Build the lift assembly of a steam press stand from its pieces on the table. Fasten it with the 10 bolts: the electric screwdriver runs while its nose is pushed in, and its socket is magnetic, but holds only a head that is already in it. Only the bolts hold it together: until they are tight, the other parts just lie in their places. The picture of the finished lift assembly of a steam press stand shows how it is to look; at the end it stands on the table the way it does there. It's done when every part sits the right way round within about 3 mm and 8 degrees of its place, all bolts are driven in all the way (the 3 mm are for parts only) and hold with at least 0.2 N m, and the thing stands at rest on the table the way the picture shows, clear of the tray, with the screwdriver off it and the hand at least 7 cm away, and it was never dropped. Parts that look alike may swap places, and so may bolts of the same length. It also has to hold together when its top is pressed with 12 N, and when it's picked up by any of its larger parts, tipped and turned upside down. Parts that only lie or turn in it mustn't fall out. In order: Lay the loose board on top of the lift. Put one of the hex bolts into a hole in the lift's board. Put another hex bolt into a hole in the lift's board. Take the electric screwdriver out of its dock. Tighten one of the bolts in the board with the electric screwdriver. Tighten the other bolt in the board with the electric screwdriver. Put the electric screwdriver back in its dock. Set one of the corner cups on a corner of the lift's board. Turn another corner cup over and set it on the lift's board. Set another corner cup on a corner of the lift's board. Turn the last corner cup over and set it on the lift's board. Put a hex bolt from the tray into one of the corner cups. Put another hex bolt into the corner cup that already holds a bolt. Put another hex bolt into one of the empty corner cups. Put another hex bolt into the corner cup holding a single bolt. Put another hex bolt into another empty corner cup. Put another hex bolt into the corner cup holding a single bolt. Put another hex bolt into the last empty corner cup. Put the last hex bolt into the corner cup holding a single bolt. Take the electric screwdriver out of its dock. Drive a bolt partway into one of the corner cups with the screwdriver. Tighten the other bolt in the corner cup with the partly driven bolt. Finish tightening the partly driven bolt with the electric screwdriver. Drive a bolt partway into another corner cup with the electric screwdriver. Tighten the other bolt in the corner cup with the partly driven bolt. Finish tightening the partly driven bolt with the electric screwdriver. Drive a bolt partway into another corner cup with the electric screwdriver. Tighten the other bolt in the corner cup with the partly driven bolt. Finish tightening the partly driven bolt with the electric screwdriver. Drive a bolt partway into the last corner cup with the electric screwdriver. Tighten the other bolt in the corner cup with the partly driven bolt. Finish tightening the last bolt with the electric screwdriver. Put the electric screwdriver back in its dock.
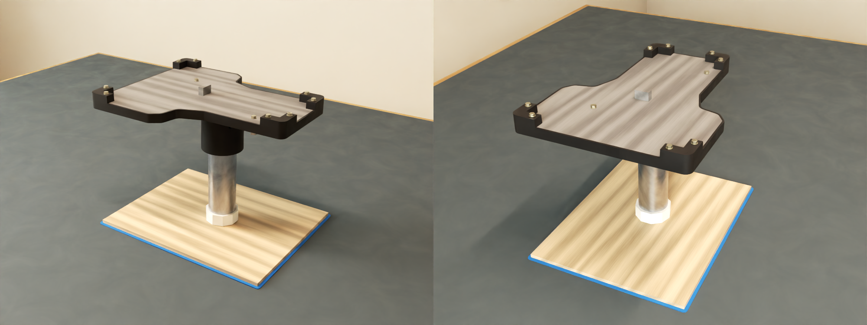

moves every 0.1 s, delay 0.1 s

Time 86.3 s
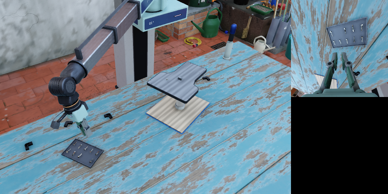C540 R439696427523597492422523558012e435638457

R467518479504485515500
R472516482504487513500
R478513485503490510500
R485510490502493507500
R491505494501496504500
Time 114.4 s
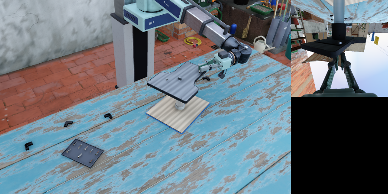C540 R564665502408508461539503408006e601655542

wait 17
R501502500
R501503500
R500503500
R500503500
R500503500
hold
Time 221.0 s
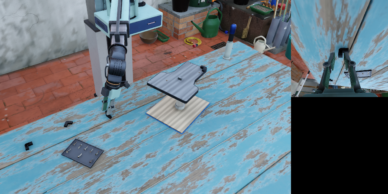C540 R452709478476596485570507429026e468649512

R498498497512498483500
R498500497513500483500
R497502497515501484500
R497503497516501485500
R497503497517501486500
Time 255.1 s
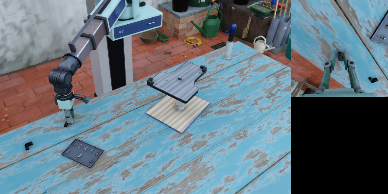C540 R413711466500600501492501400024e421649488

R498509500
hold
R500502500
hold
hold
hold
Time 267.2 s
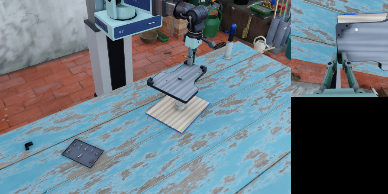C540 R555667521501600501436501423012e538612539

hold
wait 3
R500499500
hold
R500497499
R500494499
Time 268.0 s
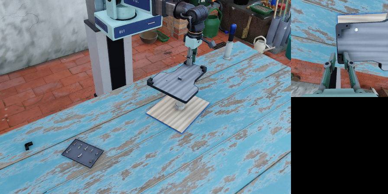C540 R555668521501600501436501423023e538612539

R500491499
R500489500
R500489500
R500490500
R500493500
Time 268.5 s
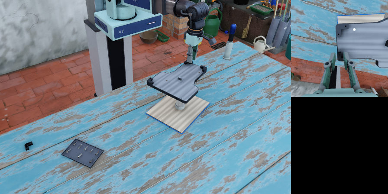C540 R555664521501600501436501423023e538609539

R500496500
hold
hold
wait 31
R500499501
R500497501
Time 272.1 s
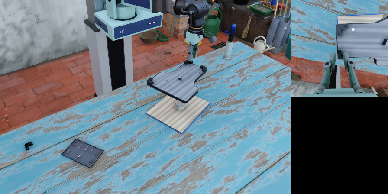C540 R555662521501600501436501423023e538608539

R498493500500501500500
R496490498500502500500
R491488495500505500500
R485489493500509500500
R477492489499514500500
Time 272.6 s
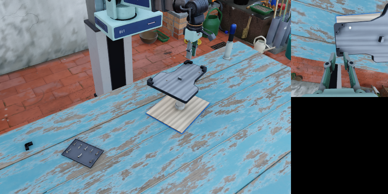C540 R553658520501600501433501426023e537605538

R470497486499518500500
R465500484499521500500
R463501483499522501503
R462503482499522501500
R462504481499522501500
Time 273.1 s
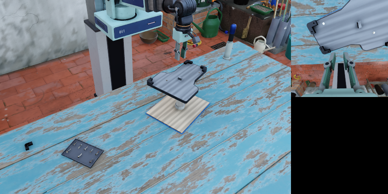C540 R539657513501600499414500449023e526604534

R463503481499522501500
R464502482499522501500
R464502483499522501500
R463504482499522501500
R463505481499522501500
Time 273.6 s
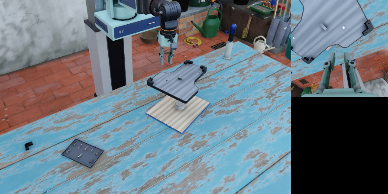C540 R522658504499600498402499482026e512605528

R462505481499522501500
R462503482499522501500
R461501483499522501500
R462499483499522501500
R463500483499522501500
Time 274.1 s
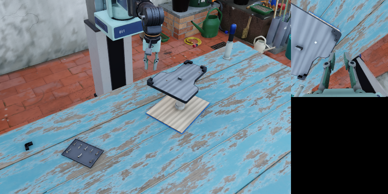C540 R504660496498600498402498518026e499606522

R463502482499522501500
R463503482499522501500
R461504481499522501500
R461504482499522501500
R462504482499523501500
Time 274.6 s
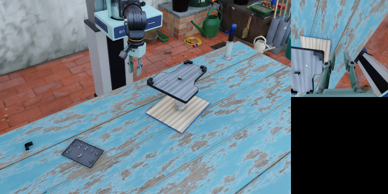C540 R487661487496600497414498551026e486607514

R463503481499522501500
R462503480499522501500
R461503480499522501500
R461505481499522502500
R461509482500522502500
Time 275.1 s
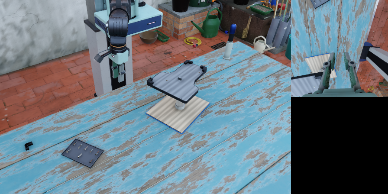C540 R469662478494600498437498578026e472608505

R461513482500522502500
R461516482501522501500
R461517482501522501500
R461517482501522502500
R461518482501522502500
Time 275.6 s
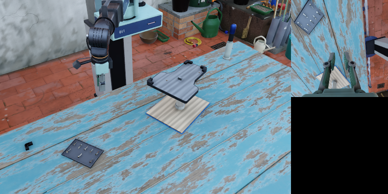C540 R451669470492600502468496595026e458613495

R461518483501522502500
R460517483501522502500
R460516483501522502500
R459516480500522502500
R458516478500522502500
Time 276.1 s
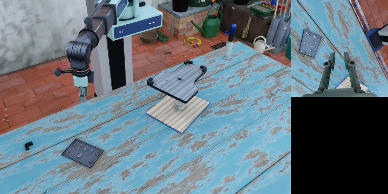C540 R432677462491599507503493600026e443620484

R458516477500522503500
R458517477501522503500
R458519478501522503500
R457521478500522503500
R456520479500522503500
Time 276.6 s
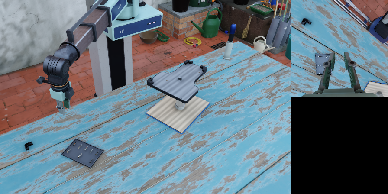C540 R412685451490599511538493592026e426627471

R455518479500521503500
R454518478500521503500
R454519478500522504500
R455520478499522504500
R457520479499521504500
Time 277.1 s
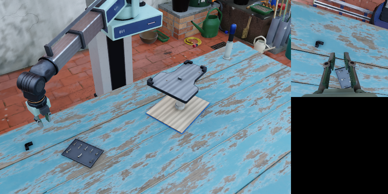C540 R391694441490598515568496573026e407635458

R460519480499520504500
R465518482500517503500
R472513486500513502500
R481509490500509502500
R489504495
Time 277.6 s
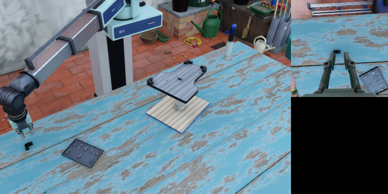C540 R374702433490598518585500552026e391643447

R495502499500503501500
hold
hold
hold
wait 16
R500500500500500500503
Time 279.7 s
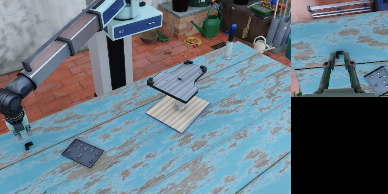C540 R372702433489598518587501549026e389644446

R500500500500500500503
R500501500501499501496
R500502499504499502500
R500504497508500505500
R500506495513500507500
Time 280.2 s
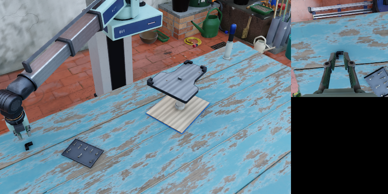C540 R372703433487597521587501550024e389644445

R500509494517500509500
R500512491519500510500
R500515489519500511500
R501516488517500511500
R503517489514501509500
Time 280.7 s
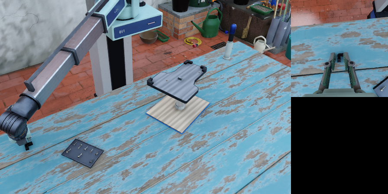C540 R372708429474585545587500549024e395654429

R502516492510501506500
R502513495506500504500
R501510498503500502500
R501506500
R500503500
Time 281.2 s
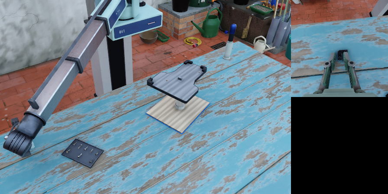C540 R373714426468577556587501549024e399665418

hold
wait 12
R500500501500500500476
hold
hold
hold
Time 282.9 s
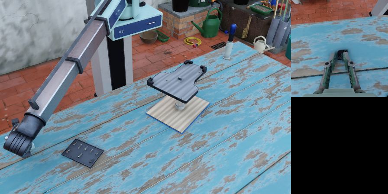C540 R373715426468577556587501549022e399666418

hold
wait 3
R500498500
R499495500499500499500
R499493500497500498500
R499492501494499495500
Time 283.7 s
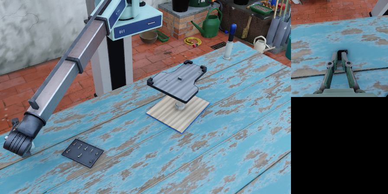C540 R373714426468577555587501549012e399665418

R500492501490499493500
R500494503486498490500
R499495503483498488500
R499496504482499488500
R498496503481500488500
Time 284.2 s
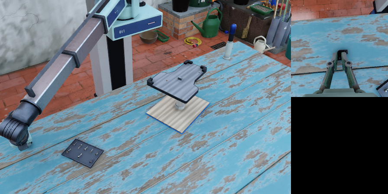C540 R373711427477588541586499551012e395656427

R499496503481500489500
R498496503480501489500
R498496503480501489500
R498496503480502489500
R498496503481502489500
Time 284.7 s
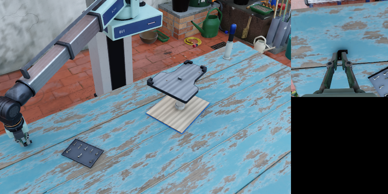C540 R372709428494599512586499551012e386649444

R499497503481501489500
R499498503482500488500
R499500503482499487500
R498501503482498487500
R498502503482499487500
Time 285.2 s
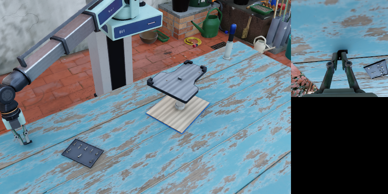C540 R372708430512598483586498550012e377649462

R499502504481499487500
R499502504481500488500
R498502504480501489500
R498502503480502490500
R497502504481503491500
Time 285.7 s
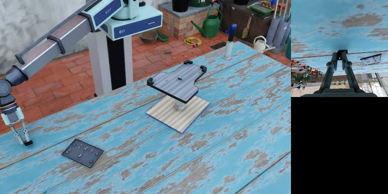C540 R371709431531584455585497552012e368656477

R497502503483503492500
R498505503486503494500
R499507502490503496500
R500508501494502497500
R499507500
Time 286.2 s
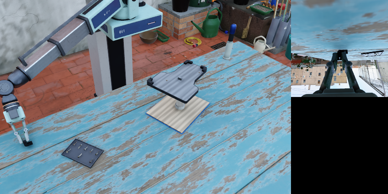C540 R370710433537566435587500549012e364666489

R499505500
R500504500
R500502500
hold
hold
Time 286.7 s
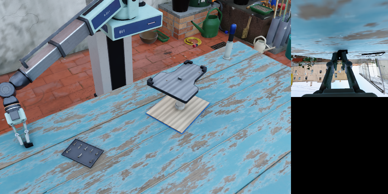C540 R370713433537564433588499548012e364669490

R500501500
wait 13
R500501500500500501514
hold
hold
hold
hold
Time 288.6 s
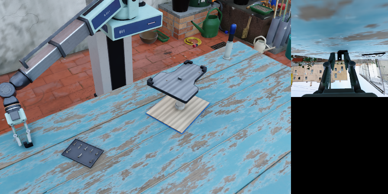C540 R370713433537564433588500548026e364669490

hold
R500499500501500500500
R500498500504499501500
R500498499507498502500
R501497498511497504500
R501497497515496507500
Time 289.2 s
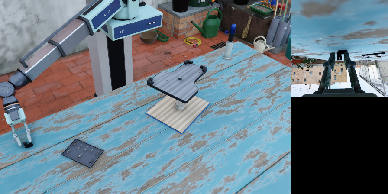C540 R370712433537567436587499549026e364667489

R502496496518496509500
R502497496519497510500
R502496496519499510500
R503496496519499511500
R502495496519500512500
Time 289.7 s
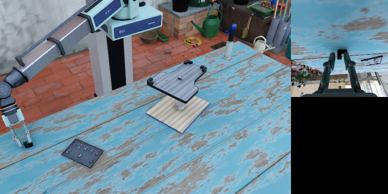C540 R371711431529586458585496552026e368657476

R502496496518501512500
R501496497518502513500
R501496497517502513500
R502497497518501513500
R503499496518500512500
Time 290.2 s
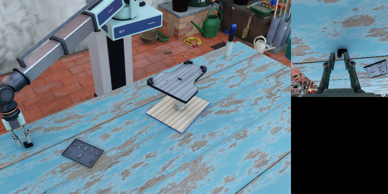C540 R371709429511598485587498550026e377649460

R503500496519499511500
R502501496519498511500
R502502496519498511500
R502503496519499511500
R503503496519500511500
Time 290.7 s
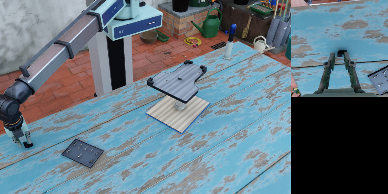C540 R372709428493599514586499551026e387649443

R503503496519500511500
R503504496519500511500
R502504497519501512500
R502503497517501511500
R501502498514502510500
